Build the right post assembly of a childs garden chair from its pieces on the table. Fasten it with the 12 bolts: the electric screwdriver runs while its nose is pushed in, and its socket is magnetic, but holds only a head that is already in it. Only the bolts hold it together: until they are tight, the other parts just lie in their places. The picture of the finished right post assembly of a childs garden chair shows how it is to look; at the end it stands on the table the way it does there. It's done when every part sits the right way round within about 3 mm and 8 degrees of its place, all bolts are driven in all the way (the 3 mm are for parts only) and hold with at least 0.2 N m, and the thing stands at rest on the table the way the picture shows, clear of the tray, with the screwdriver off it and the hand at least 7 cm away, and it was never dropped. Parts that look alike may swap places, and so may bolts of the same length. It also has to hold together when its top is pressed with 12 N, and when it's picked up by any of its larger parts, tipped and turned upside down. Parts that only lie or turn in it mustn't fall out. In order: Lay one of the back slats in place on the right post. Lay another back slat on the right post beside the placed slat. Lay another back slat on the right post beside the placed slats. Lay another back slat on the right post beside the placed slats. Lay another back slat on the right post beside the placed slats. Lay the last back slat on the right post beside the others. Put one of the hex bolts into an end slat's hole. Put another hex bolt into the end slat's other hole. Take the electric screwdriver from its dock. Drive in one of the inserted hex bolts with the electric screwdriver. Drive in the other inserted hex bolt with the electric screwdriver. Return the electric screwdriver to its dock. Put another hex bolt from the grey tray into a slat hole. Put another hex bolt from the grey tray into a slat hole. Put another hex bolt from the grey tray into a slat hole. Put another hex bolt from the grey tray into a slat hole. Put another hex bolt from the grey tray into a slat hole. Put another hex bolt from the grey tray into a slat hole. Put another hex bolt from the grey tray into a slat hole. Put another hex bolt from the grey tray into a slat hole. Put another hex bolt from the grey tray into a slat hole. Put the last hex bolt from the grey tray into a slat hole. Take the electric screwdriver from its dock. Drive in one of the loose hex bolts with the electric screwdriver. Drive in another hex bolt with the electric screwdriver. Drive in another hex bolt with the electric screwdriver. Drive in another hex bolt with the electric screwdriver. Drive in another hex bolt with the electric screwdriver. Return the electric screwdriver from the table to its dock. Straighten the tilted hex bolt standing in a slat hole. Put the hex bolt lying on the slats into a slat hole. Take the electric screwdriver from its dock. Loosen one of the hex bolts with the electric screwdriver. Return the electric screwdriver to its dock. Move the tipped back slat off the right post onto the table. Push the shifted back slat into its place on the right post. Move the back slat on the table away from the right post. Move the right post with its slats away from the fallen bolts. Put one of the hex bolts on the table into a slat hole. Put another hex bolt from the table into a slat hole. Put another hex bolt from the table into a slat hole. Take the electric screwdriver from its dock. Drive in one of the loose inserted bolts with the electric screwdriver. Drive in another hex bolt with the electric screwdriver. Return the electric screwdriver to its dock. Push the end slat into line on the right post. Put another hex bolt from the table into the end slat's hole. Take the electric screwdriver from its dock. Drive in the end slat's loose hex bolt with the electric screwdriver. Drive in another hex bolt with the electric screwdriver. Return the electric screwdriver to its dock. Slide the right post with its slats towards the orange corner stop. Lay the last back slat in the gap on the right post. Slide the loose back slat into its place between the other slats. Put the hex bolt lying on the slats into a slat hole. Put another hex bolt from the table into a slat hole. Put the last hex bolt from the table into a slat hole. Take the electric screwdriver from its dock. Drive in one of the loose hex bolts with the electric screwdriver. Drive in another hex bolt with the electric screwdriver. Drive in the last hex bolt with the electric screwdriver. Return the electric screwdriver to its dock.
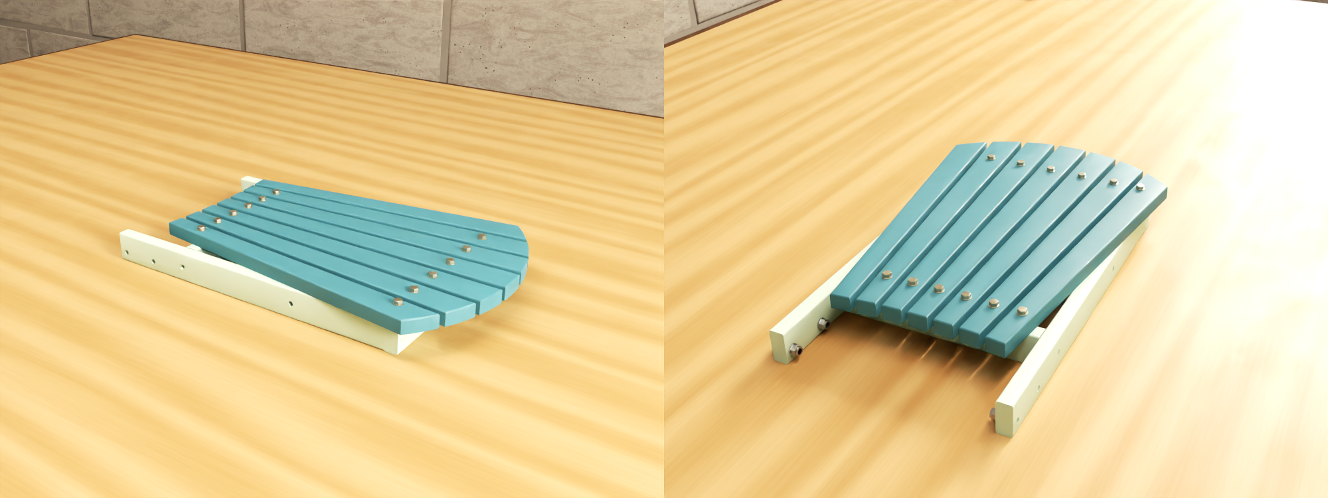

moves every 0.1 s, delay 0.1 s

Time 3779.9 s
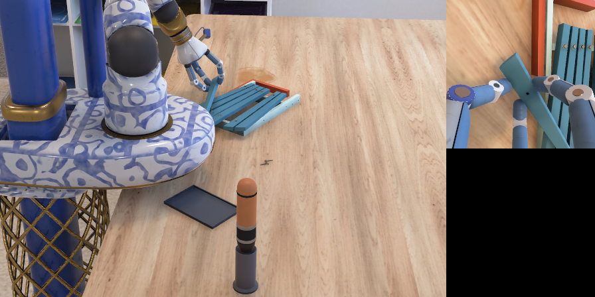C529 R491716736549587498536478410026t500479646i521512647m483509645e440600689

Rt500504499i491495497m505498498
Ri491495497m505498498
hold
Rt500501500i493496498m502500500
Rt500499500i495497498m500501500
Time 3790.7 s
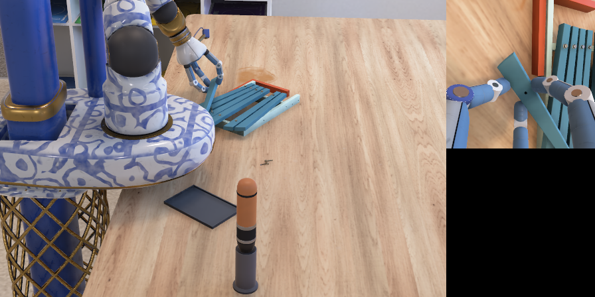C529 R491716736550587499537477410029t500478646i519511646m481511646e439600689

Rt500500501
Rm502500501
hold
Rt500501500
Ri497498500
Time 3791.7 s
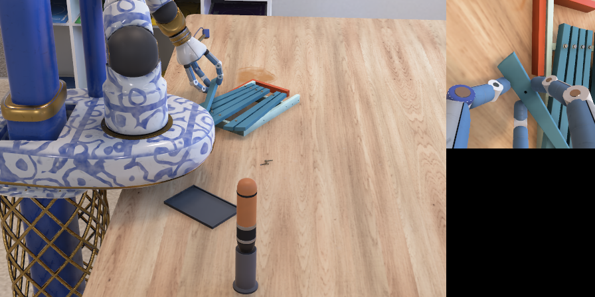C529 R491716736550587499537477410029t500478647i519511647m481511647e439600689

hold
Ri497498498
hold
hold
hold
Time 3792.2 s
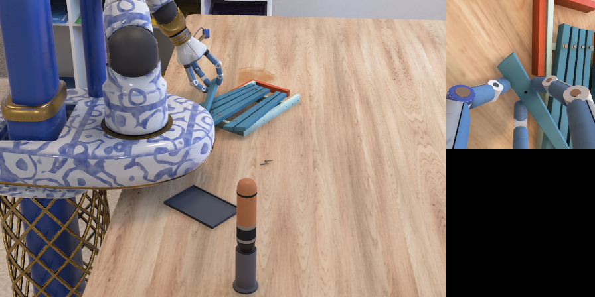C529 R491716736550587499537477410028t500478647i519511647m481511647e439600689

Ri497499498
hold
hold
hold
hold
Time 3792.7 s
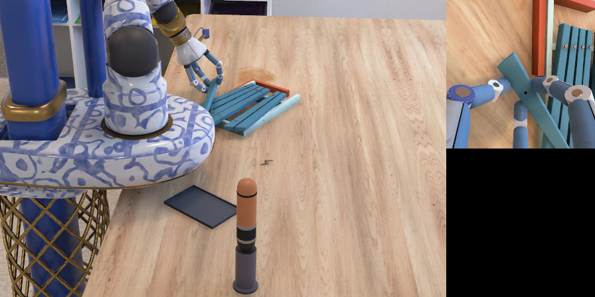C529 R491716736550587499537477410029t500478647i519511646m481511647e439600689

Ri497498499
Rt500501499
hold
Ri497498500
Rm501501499
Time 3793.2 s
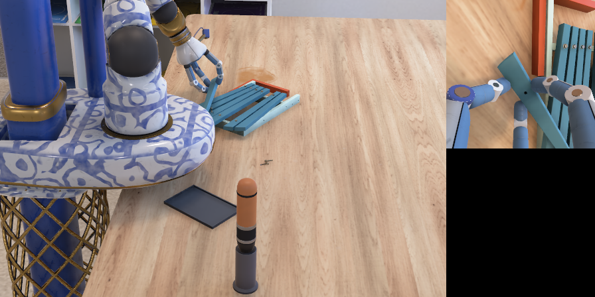C529 R491716736550587499537477410028t500478646i519511646m481511647e439600689

Rt500501500
hold
Rm501501500
hold
hold
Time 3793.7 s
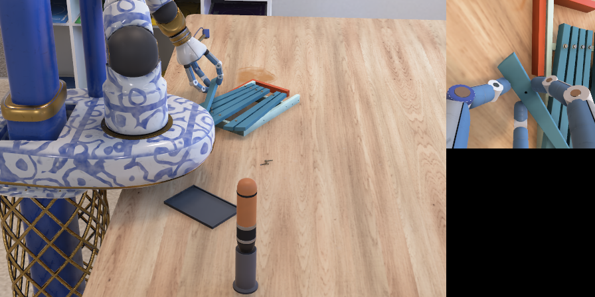C529 R491716736550587499537477410029t500478646i519511647m481511646e439600689

hold
hold
hold
Ri497498498
hold
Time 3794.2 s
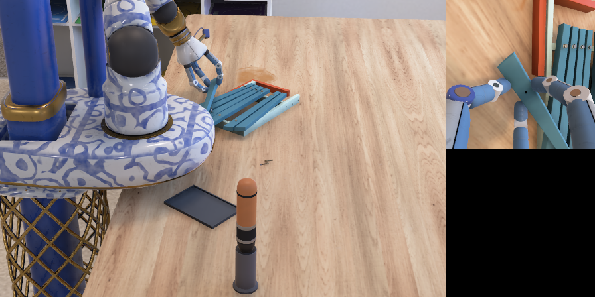C529 R491716736550587499537477410029t500478646i519511647m480511646e439600689

hold
hold
hold
hold
Rt500500501
Rm502500500
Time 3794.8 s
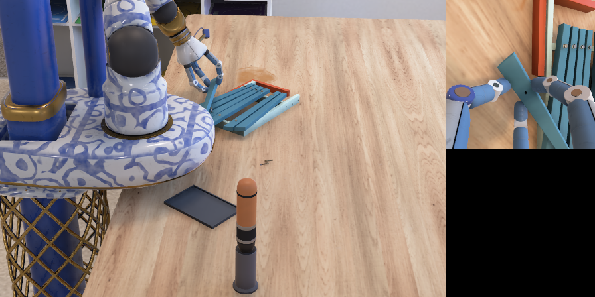C529 R491716736550587499537477410029t500478646i519511646m480511646e439600689

Rm502500501
hold
Rt500500499
Ri497499499
Rt500501499m501500499
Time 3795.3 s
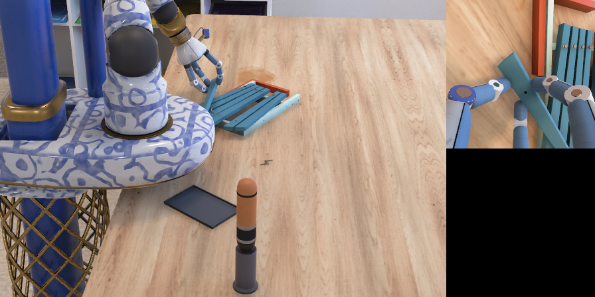C529 R491716736550587499537477410029t500477647i519511646m481511647e439600689

hold
hold
hold
hold
hold
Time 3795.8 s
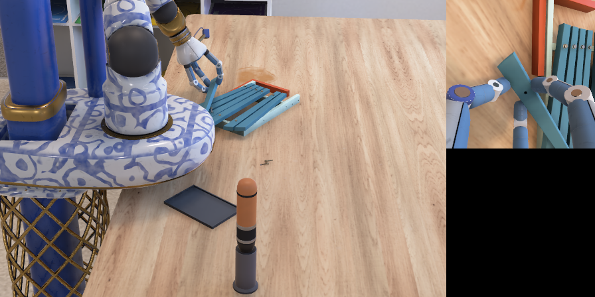C529 R491716736550587499537477410029t500477647i519511646m481511647e439600689

Ri497499499
Ri497499500
hold
hold
Rm501501499
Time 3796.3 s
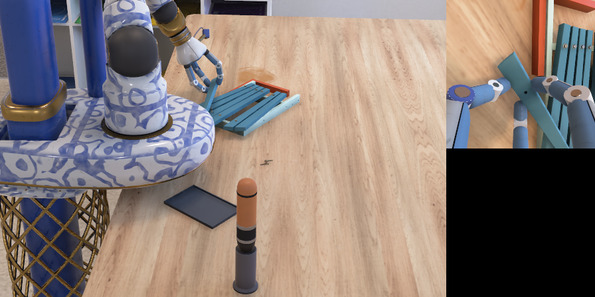C529 R491716736550587499537477410029t500478647i519511647m481511647e439600689

Ri497498499
hold
hold
Rm502501500
Ri497498498
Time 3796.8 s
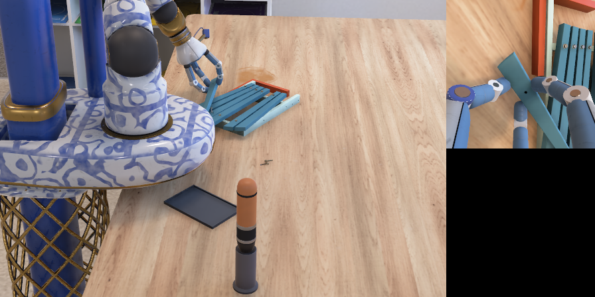C529 R491716736550587499537477410029t500478647i519511647m480511646e439600689

hold
hold
hold
hold
Rm502500500
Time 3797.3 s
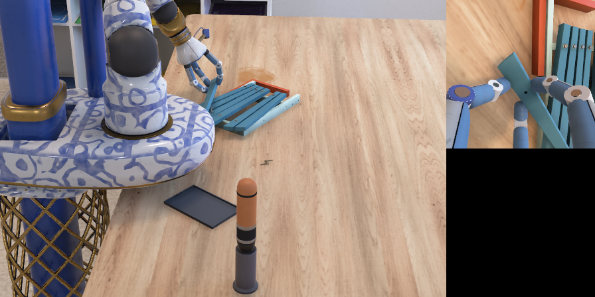C529 R491716736550587499537477410029t500478647i519511647m481511647e439600689

hold
hold
Rm502500499
hold
hold
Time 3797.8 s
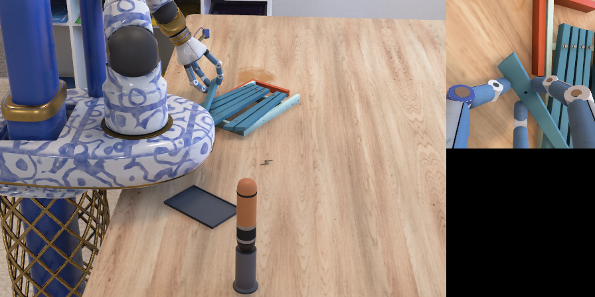C529 R491716736550587499537477410028t500478647i519511647m481511647e439600689

hold
Rt500501499i498499499m502499499
Rt500505499i494497498m505497498
Rm506497498
Rt500504499
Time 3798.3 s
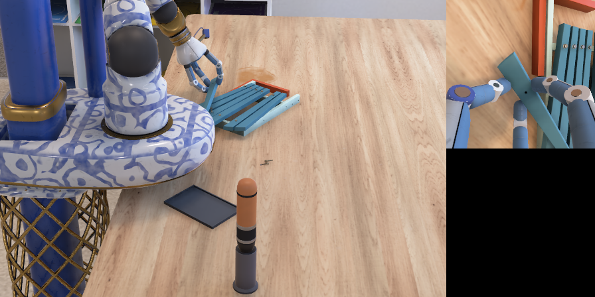C529 R491716736550587499537477410026t500480646i519511647m482509646e439600689

hold
hold
hold
hold
hold
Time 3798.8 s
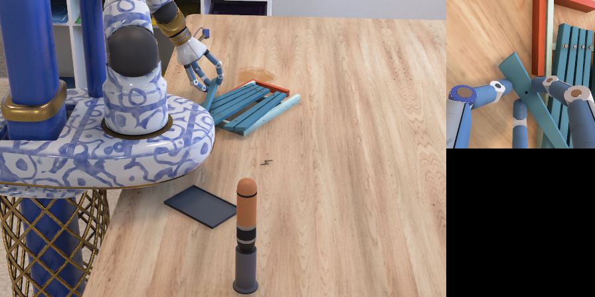C529 R491716736550587499537477410024t500480646i519512647m483508645e439600689

hold
hold
hold
hold
hold
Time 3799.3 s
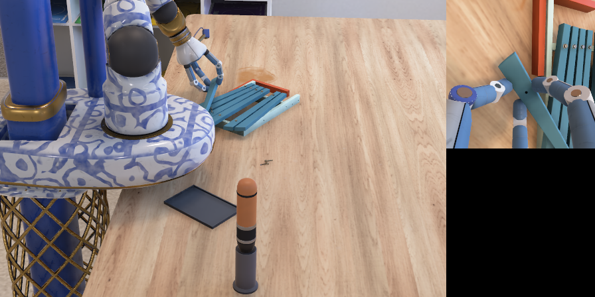C529 R491716736550587499537477410024t500480646i519512647m483508645e439600689

hold
hold
hold
hold
hold
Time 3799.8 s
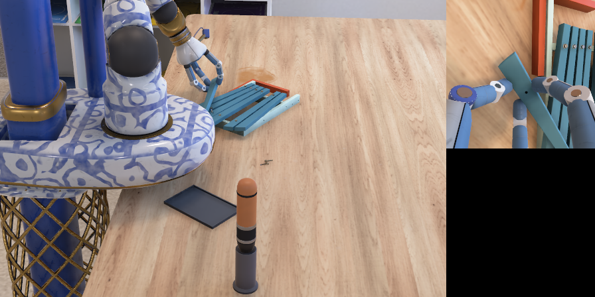C529 R491716736550587499537477410024t500480646i519512647m483508645e439600689

hold
hold
hold
hold
hold
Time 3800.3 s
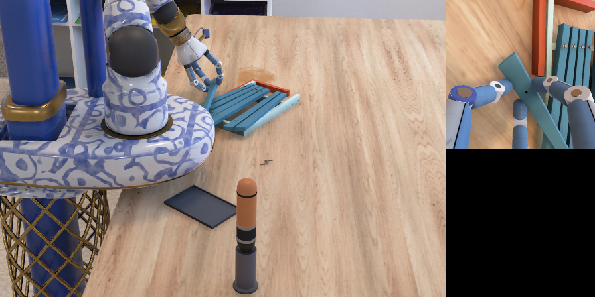C529 R491716736550587499537477410024t500480646i519512647m483508645e439600689

hold
hold
R502499500501501501500
R504499500501502502500
R505498499502503503500e503499500
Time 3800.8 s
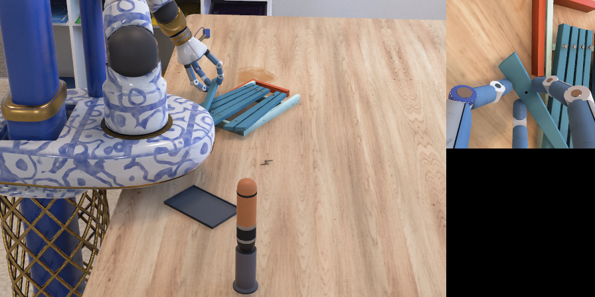C529 R492716736549587499536479409024t500480646i519512647m483508645e440600689

R505498499502503503500
R506497500502503503500
R507498500502504503500e506498499
R506498500503504503500
R505498499503503503500
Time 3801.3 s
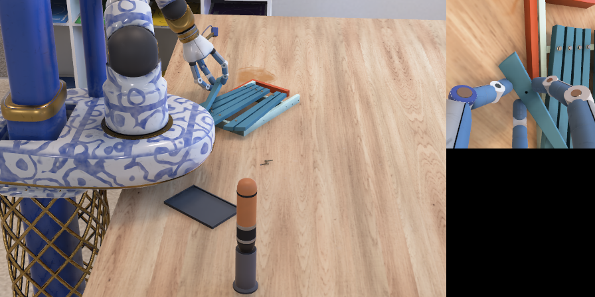C529 R495715736544590499531484406024t500480646i519512647m483508645e442599689

R506498499503503503500e505498499
R506498499502503503500
R505498500502503504500m503500499
R507499500503504506500e513497498
R508499500503504508500
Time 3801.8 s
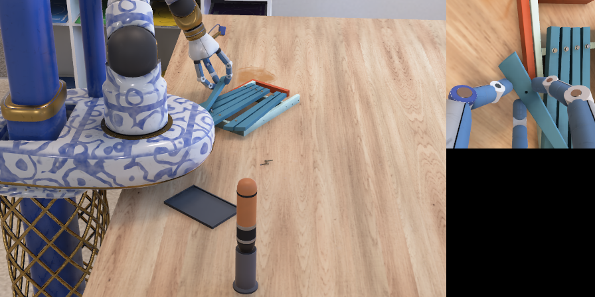C529 R498715736537593500526490404024t500480646i519511647m484508645e447597688

R507499500503503508500e517496497
R507499500503503508500
R507500500503503508500
R507500499504503508500
R507499499504503508500
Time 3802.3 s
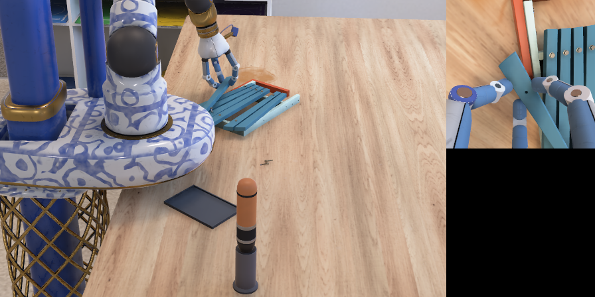C529 R500715737524597502522497403024t500481646i519512647m484508645e455596687

R506499500504503509500
R506500500504502509500
R505500500503502509500
R504500500503501508500
R504500500503501507500
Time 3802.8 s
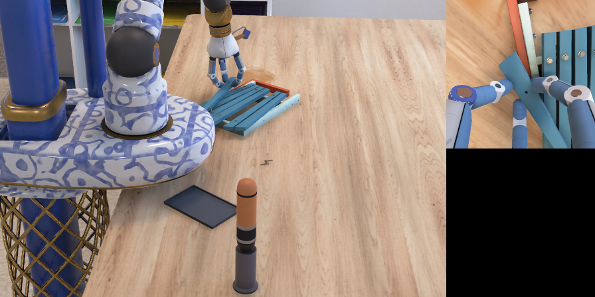C529 R503715737508599507518506402024t500481646i519512647m484508645e470594684

R503500500503501507500
R502499500502501505500
hold
hold
hold
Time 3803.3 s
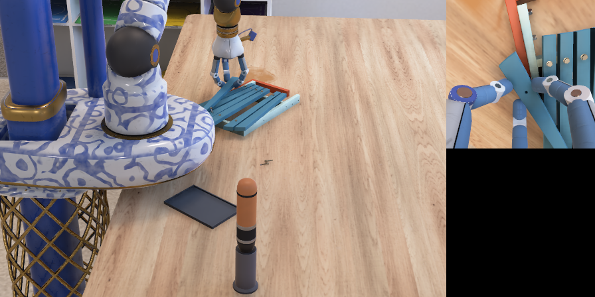C529 R504715737501600510516509402024t500481646i519512647m484508645e475594682

hold
hold
hold
hold
hold
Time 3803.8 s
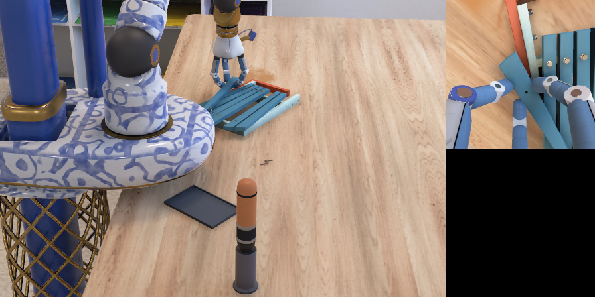C529 R504715737501600510516509402024t500481646i519512647m484508645e475594682

hold
hold
hold
hold
R500500500
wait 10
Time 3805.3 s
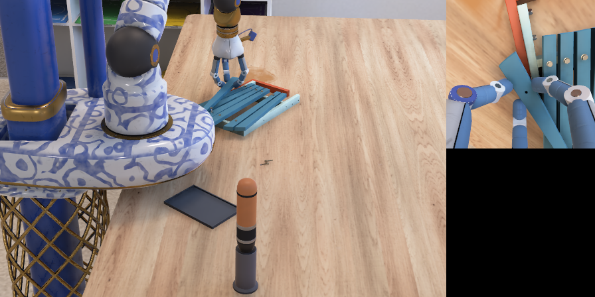C529 R504715737501600510516509402024t500481646i519512647m484508645e475594682

hold
hold
hold
hold
hold
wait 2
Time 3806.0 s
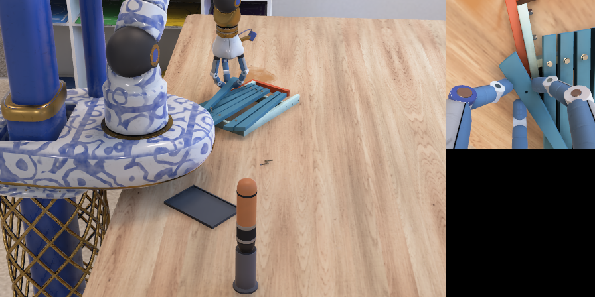C529 R504715737501600510516509402024t500481646i519512647m484508645e475594682

hold
hold
hold
hold
hold
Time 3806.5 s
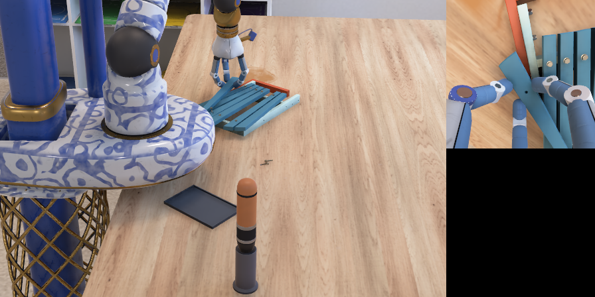C529 R504715737501600510516509402024t500481646i519512647m484508645e475594682

hold
hold
hold
hold
hold
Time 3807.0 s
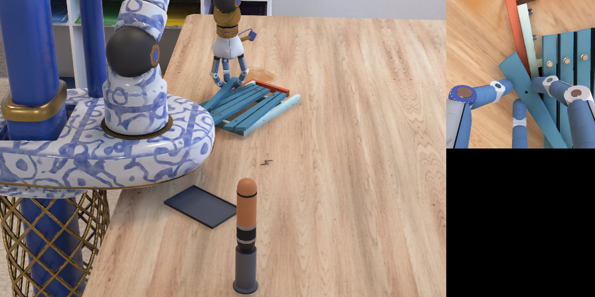C529 R504715737501600510516509402024t500481646i519512647m484508645e475594682

hold
hold
hold
hold
hold
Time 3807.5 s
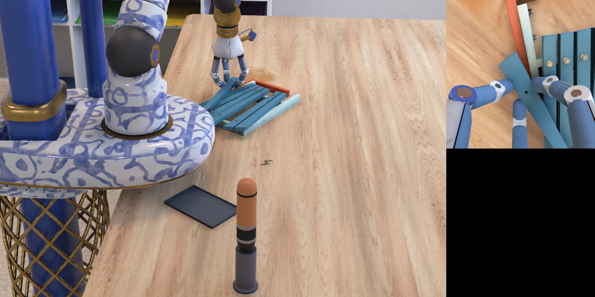C529 R504715737501600510516509402024t500481646i519512647m484508645e475594682

hold
hold
hold
hold
hold
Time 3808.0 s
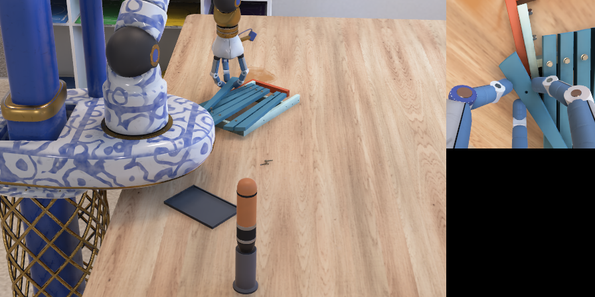C529 R504715737501600510516509402024t500481646i519512647m484508645e475594682

hold
hold
hold
hold
hold
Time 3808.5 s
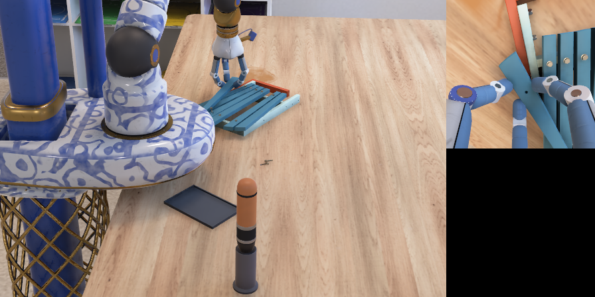C529 R504715737501600510516509402024t500481646i519512647m484508645e475594682

hold
hold
hold
R501500499500500499500
R501500499499501497500
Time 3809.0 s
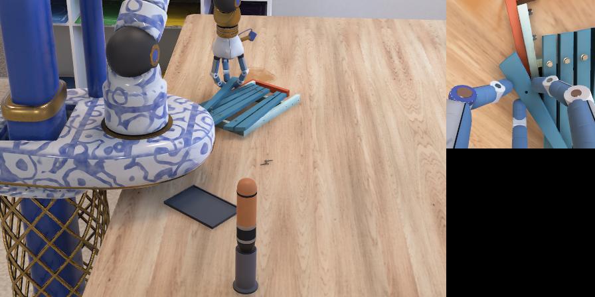C529 R504715737502600510516509402024t500481646i519512647m484508645e475594682

R502499499499501497500
R501499499499501497500
R502500499499501496500
R502500499499501496500
R501500500499500498500
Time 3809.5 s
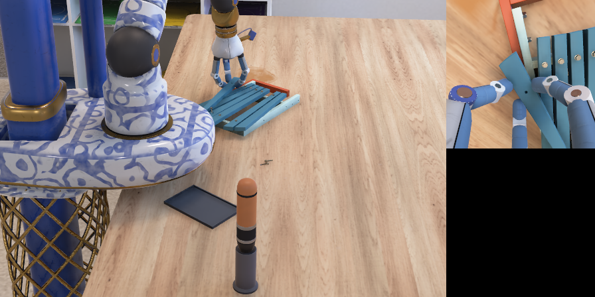C529 R505715737508599508515507401024t500481646i519512647m484508645e471594684

R500500500
R499500501
hold
R499500500501499500500
hold
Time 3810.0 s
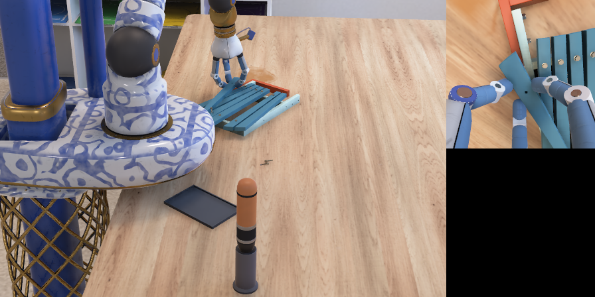C529 R505715737509599508515506401024t500481646i519512647m484508645e470594684

hold
hold
hold
hold
Ri495497498
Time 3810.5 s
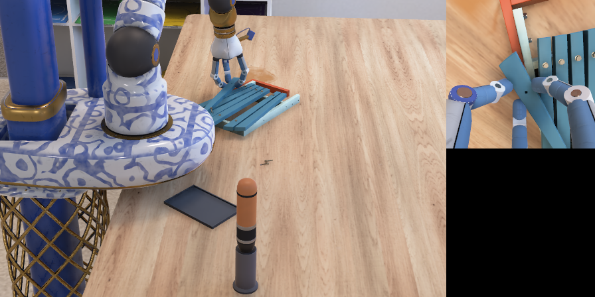C529 R505715737509599509516507402024t500481646i519512647m484508645e471594684

Rt500501500i498499500m501500500
R501499500t500499500i501500500m499500500
Ri501501500m499501500
Rt500498500i501501500m498501500
Rt500497500i502501500m498502500
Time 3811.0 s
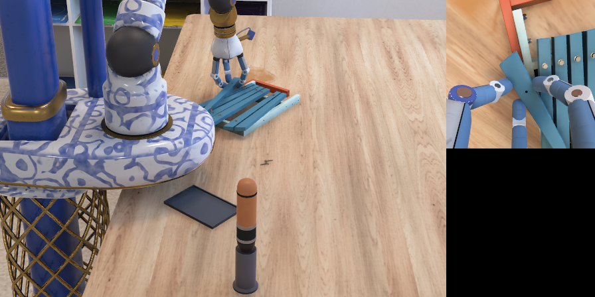C529 R505715737509599509516507402026t500480646i521512647m483508645e471594684

hold
Rt500498500i501500499m498502500
Rt500498500m497503500
Rt500495500i503501499m495504501
Rt500495500m495504501
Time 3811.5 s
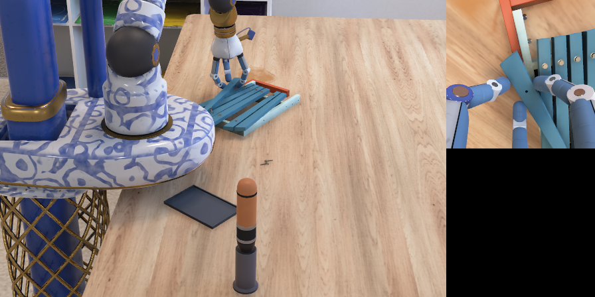C529 R505715737509599509516507402033t500476646i522513647m479511645e471594684

Ri502501500
hold
hold
hold
hold
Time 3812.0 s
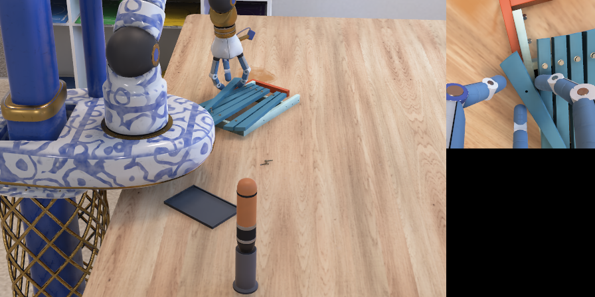C529 R505715737509599509516507402041t500471646i525514646m475514646e471594684

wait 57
R500499500499501500500
R501499501497501501500
R501499502496501503500
R502500502496502504500
R502500502496502503500
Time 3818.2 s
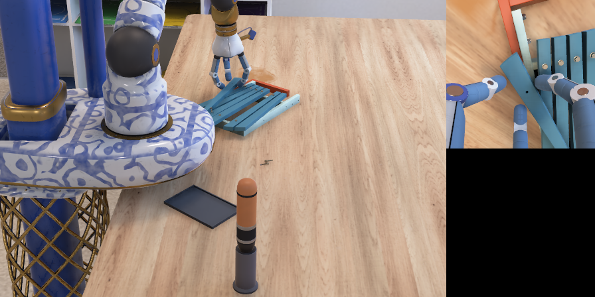C529 R505715737506600503514503401041t500471646i525514646m475514646e472596685

R502500502496501502500
R501500502497500502500
R499500502
R498501501500499500500
R497500501500498500500
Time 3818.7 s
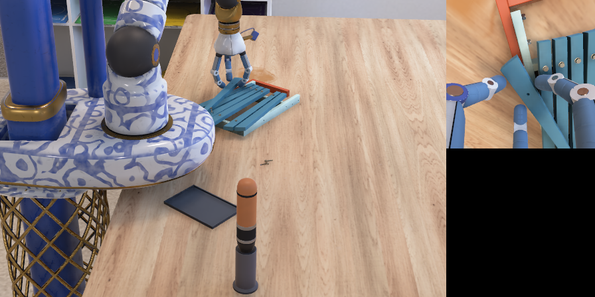C529 R505715738503600499513499401041t500471646i525514646m475514646e472599687

R497500500500498500500
R497500501500498500500
R497500501500498500500
R498501501
R498501500500499500500
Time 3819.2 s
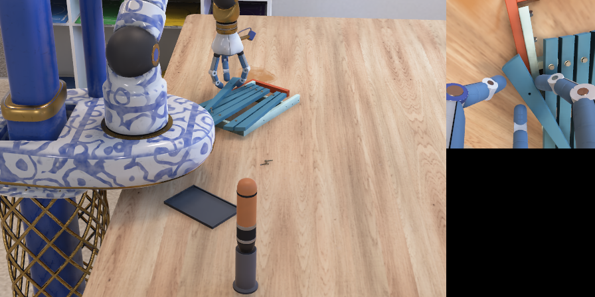C529 R504715739503600499517499401041t500471646i525514646m475514646e472599687

R498502500500498500500
R498502500
hold
R500501500
R500501500
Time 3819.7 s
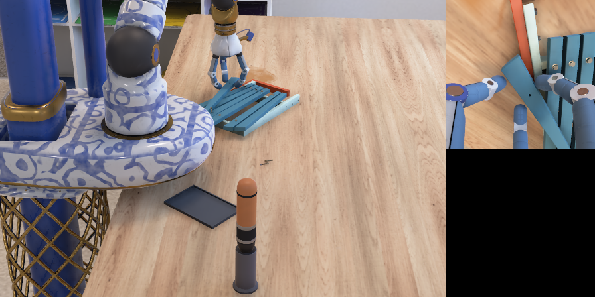C529 R503716739503600499518499402041t500471646i525514646m475514646e472599687

hold
hold
hold
hold
hold
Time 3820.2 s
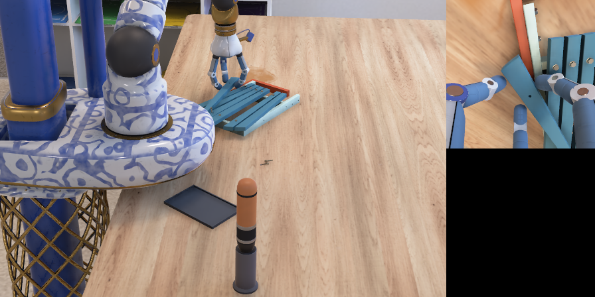C529 R503716739503600499518499402041t500471646i525514646m475514646e472599687

hold
hold
Rt500504500i496498500m504498500
Rt500509500i491495500m509495500
Rt500511500i490495500m510495500
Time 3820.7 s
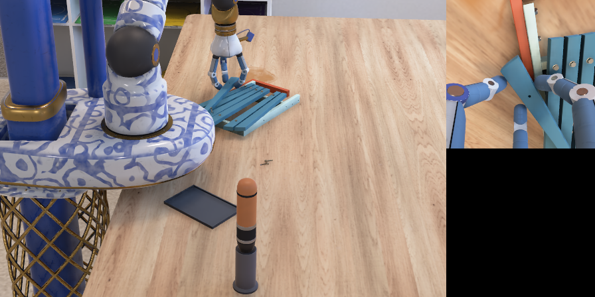C529 R503716739503600499518499402034t500475646i522513647m478512646e472599687

Rt500502499i496498498m503498498
Ri496497497m502500498
Ri496497497
hold
hold
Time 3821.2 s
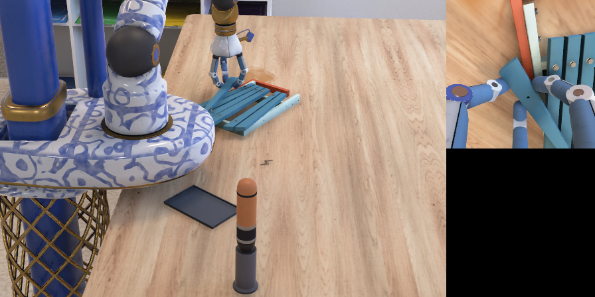C529 R503716739503600499518499402029t500477645i521512646m482510645e472599687

Rt500501500
hold
hold
hold
hold
